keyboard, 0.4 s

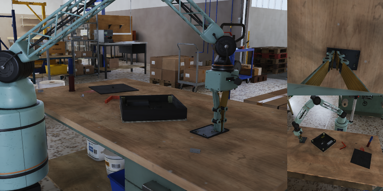R 324 394 1166, 0 100 0, -80 0 -60, 6. Base. Camera 419, 0 22 98, 100 0 0

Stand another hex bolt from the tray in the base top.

> d1 r43 x1
